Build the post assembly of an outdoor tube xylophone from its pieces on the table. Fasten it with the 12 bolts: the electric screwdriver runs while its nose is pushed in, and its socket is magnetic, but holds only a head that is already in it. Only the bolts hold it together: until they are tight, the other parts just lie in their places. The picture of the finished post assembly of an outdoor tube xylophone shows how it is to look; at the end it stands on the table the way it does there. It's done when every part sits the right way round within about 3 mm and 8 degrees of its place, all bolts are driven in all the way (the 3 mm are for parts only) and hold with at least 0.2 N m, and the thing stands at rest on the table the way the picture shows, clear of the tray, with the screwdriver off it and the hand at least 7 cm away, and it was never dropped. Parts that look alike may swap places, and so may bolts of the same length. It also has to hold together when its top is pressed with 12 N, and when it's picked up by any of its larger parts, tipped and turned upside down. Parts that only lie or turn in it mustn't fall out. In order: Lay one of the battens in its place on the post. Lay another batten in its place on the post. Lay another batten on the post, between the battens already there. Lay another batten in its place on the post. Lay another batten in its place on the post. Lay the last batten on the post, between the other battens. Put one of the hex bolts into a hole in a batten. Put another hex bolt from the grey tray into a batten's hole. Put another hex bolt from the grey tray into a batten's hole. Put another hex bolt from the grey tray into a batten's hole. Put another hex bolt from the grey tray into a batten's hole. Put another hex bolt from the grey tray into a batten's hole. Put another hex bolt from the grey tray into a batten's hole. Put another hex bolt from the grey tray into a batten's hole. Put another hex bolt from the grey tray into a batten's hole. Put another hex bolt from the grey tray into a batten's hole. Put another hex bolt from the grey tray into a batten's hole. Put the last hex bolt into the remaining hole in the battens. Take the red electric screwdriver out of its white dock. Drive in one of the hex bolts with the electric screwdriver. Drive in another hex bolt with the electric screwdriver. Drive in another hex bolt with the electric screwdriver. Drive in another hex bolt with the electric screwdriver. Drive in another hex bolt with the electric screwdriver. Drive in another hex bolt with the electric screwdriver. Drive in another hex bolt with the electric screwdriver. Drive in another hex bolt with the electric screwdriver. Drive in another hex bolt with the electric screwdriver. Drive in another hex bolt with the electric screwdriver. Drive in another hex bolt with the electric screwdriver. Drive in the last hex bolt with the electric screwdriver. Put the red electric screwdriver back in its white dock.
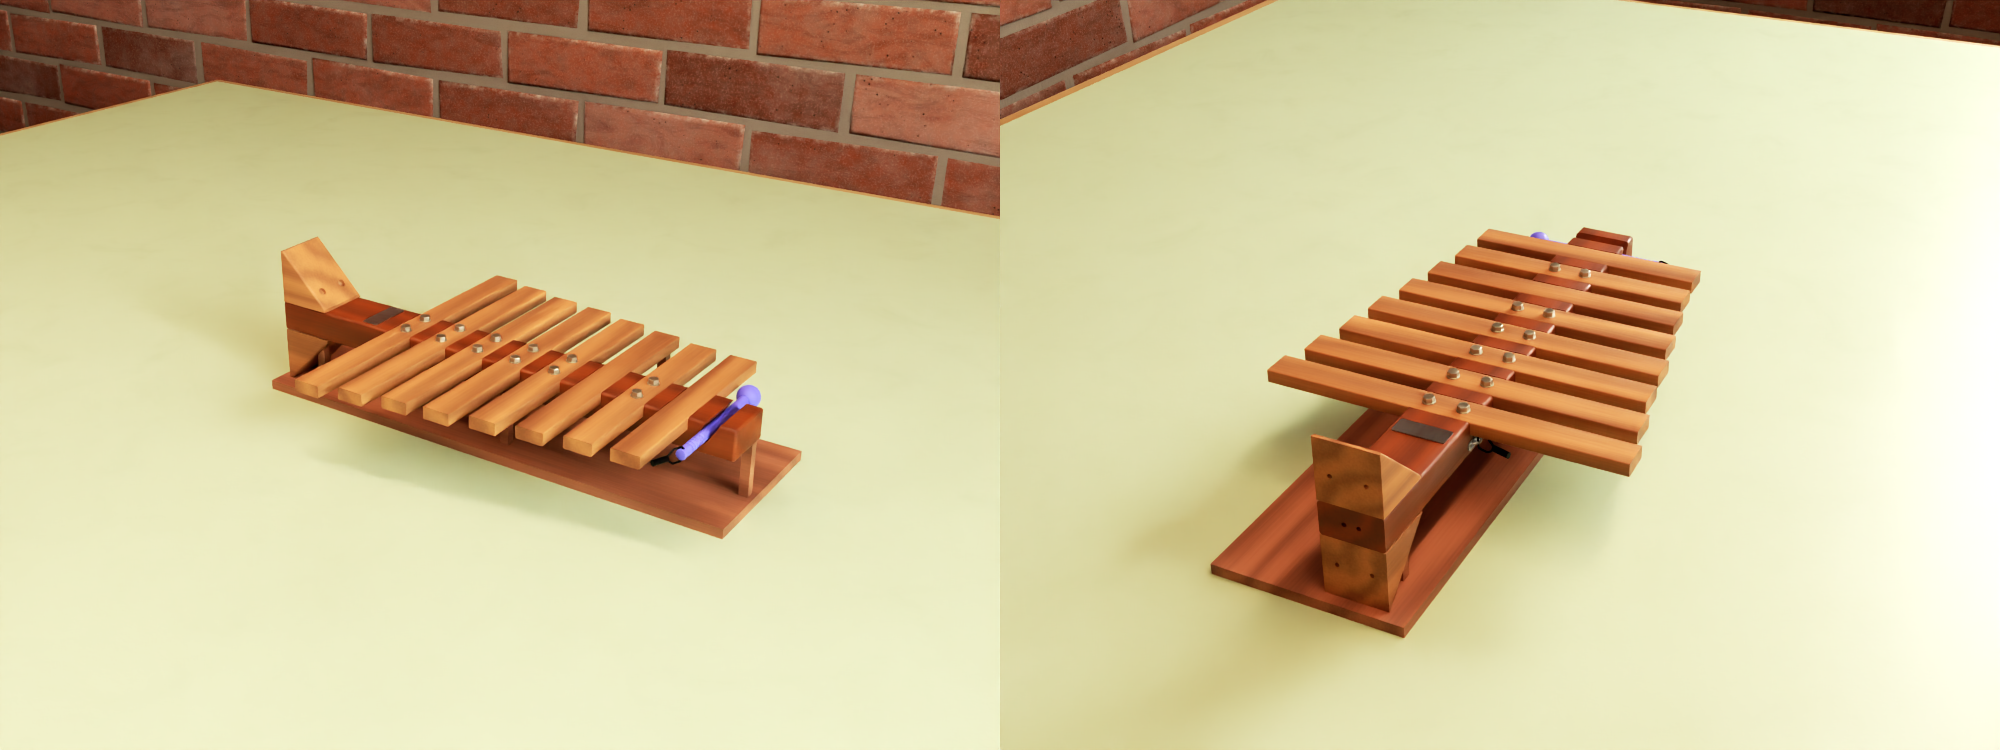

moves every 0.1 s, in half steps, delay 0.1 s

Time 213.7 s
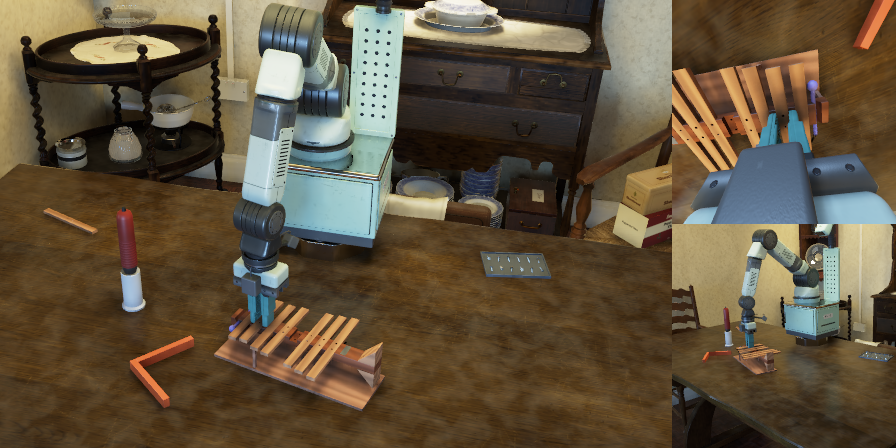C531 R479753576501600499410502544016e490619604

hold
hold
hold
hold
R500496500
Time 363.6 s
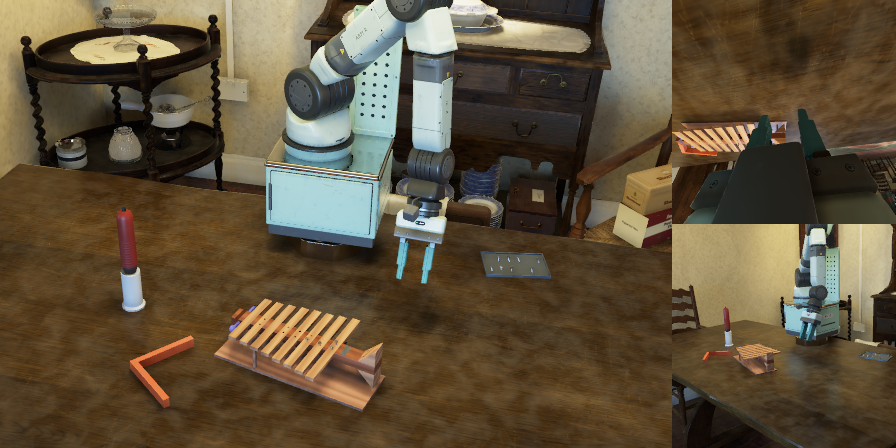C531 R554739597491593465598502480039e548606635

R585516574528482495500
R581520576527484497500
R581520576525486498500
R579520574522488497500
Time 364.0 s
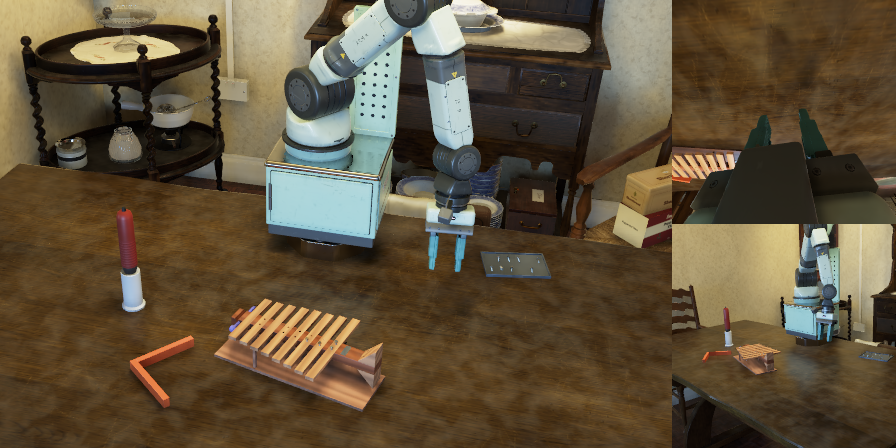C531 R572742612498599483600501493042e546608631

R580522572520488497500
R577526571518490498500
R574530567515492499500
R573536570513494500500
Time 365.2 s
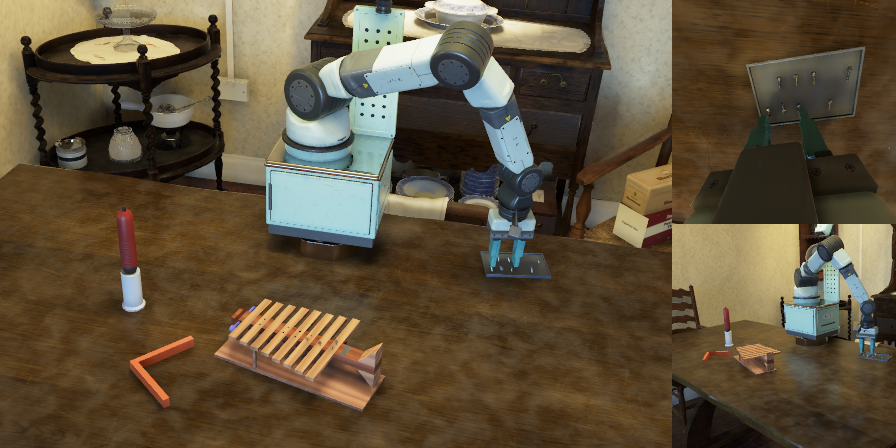C531 R609762647500600505600500505042e569634629

hold
hold
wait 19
R500502500500500500469
R501506502
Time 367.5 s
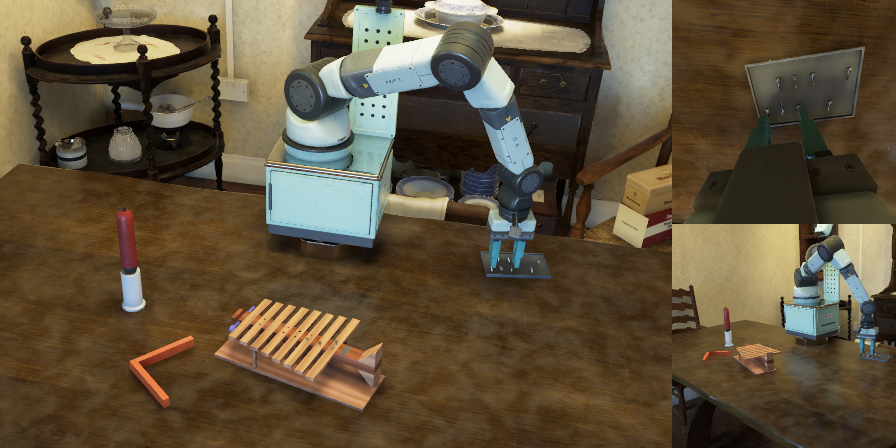C531 R610762647500600505600500505042e569634629

R501510502
R498512501
R497510499
R499506498
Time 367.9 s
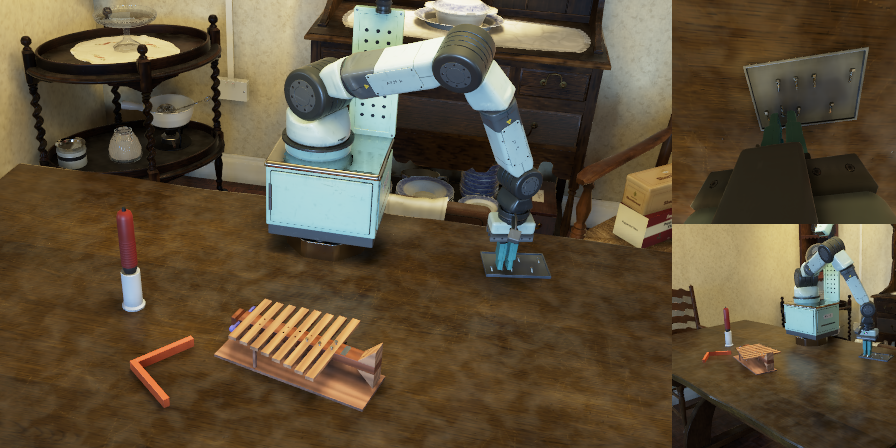C531 R609764647500600505600500505011e570635629

hold
hold
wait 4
R500504500
R500508500
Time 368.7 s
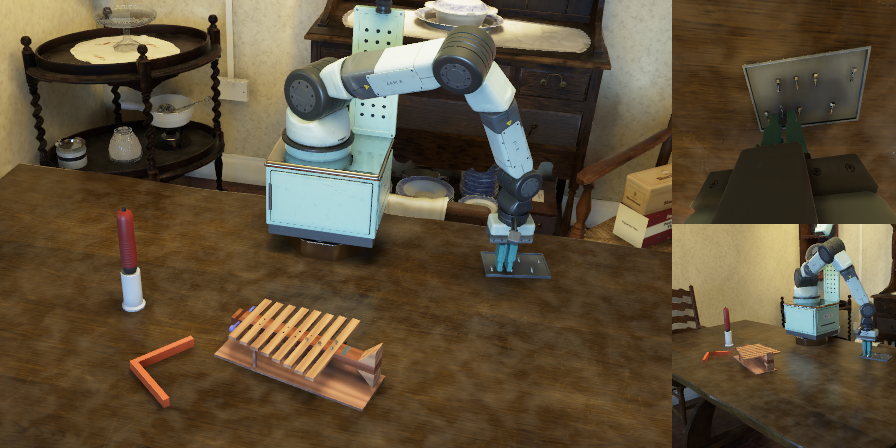C531 R610765647500600505600500505011e570636629

R500510500
R500510500
R501508502
R501506502
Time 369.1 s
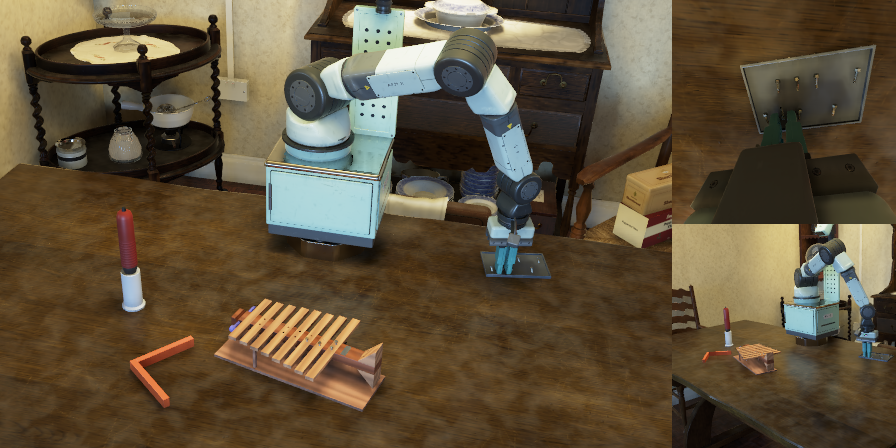C531 R610767647500600505600500505011e571637629

R500504500
R500500500
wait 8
R500500500500500500489
hold
hold
hold
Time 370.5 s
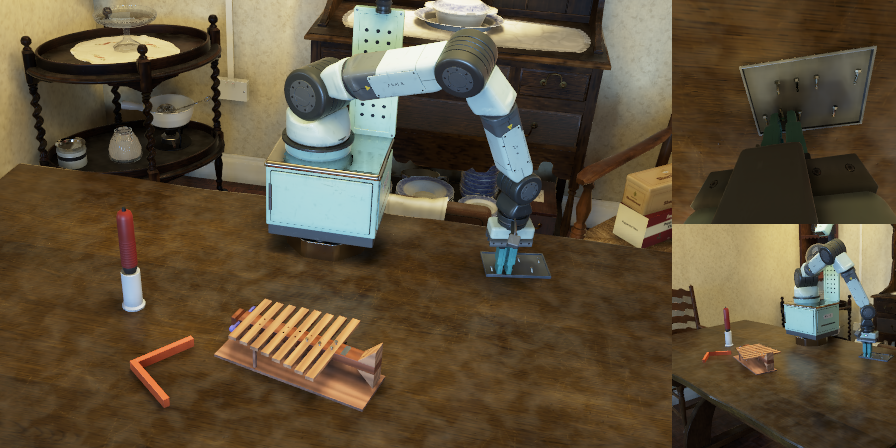C531 R610767647500600505600500505007e572638629

hold
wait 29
R497492499
R496482495
R492466482496500499500
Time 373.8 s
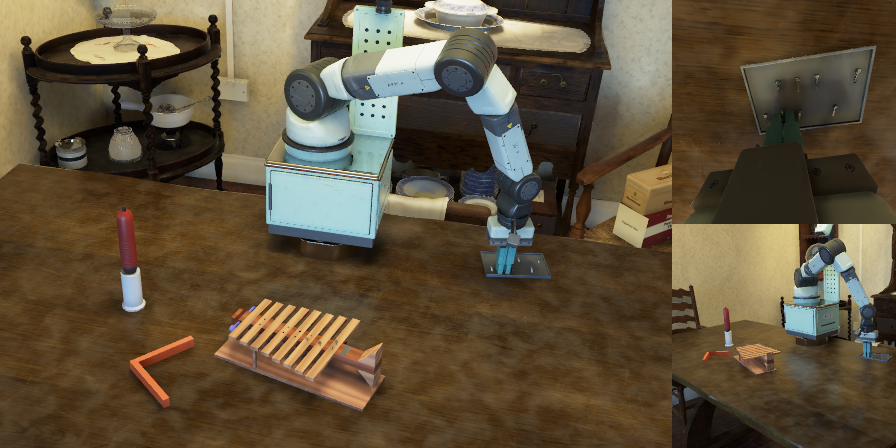C531 R609766647500600505600500505006e571637629

R484454465491502499500
R471444447485502499500
R457444432478504499500
R446452424474506498500
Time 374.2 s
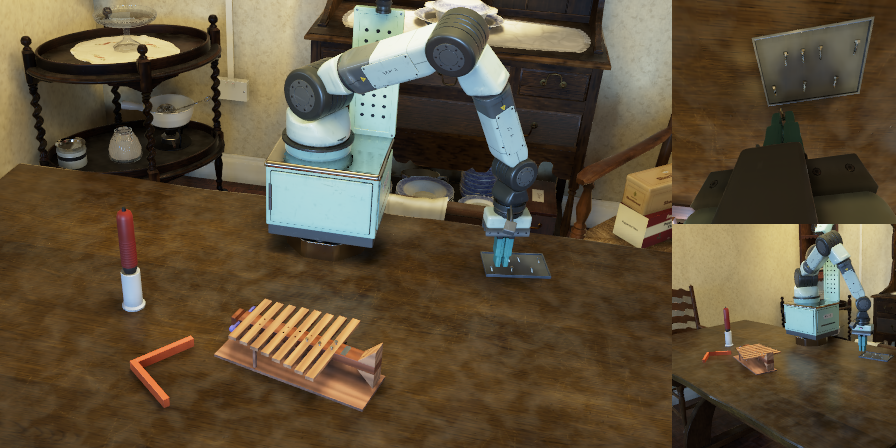C531 R605756639501600497600499504006e566628630

R436460420472506499500
R428464421472508499500
R423466423472510499500
R421470424473512501500
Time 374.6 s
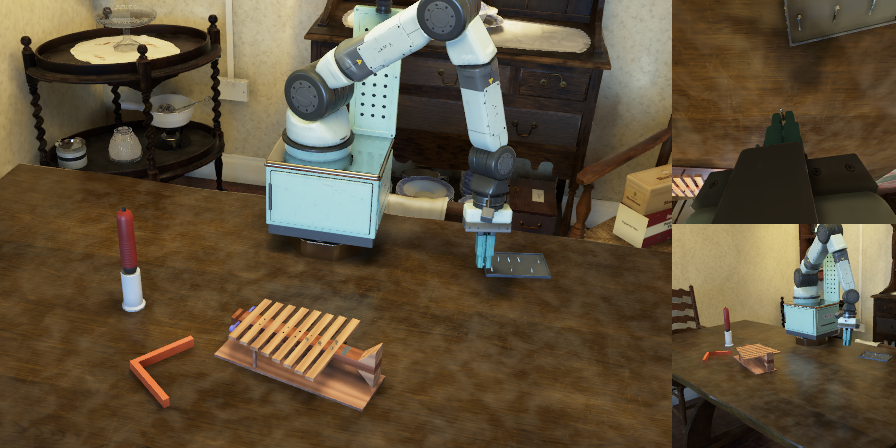C531 R591747622502597477600498499006e562615640

R419474426475514500500
R419478426475516502500
R418480429475516502500
R416484428475518502500
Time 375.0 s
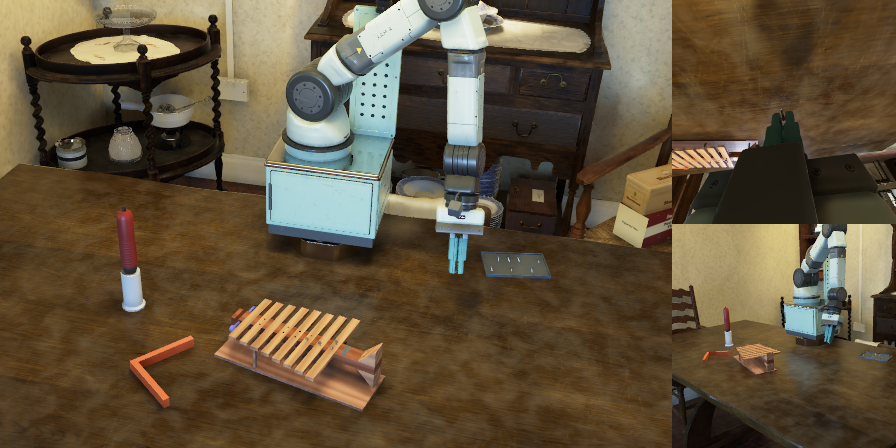C531 R573742606497592460599498489006e563610650

R416488430475520502500
R410490430476522504500
R409490432477522506500
R410490436475524507500e494518464
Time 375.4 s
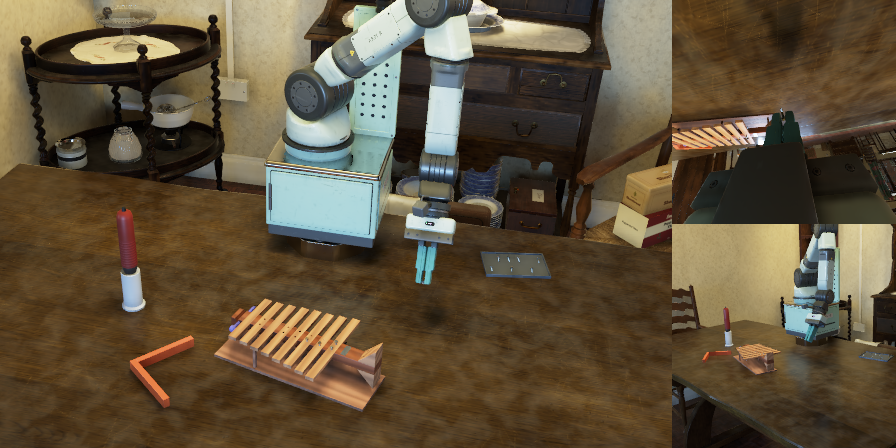C531 R555739591489583446597497475006e557610639

R409494439475526507500
R408498443475528509500
R403500445474532511500
R401502447475536513500e520550467
